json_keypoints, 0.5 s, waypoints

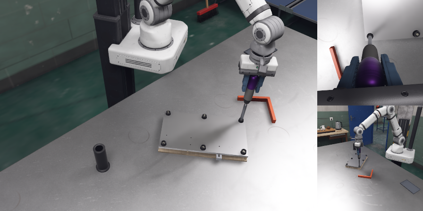R 507 -311 959, -1 -1 -100, -98 -21 1, 34. Base. Camera 449 -1152 1651, -22 67 -71, 95 31 0
{"arm": {"points": [507.4, -310.4, 1078.6, 532.9, -305.5, 958.4, 480.1, -316.7, 958.8]}, "base": [0.0, 0.0, 0.000]}

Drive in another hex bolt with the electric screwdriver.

{"arm": {"points": [506.9, -311.4, 1072.2, 516.6, -308.8, 952.2, 496.7, -313.1, 952.2]}, "base": [0.1, 0.0, 0.000]}
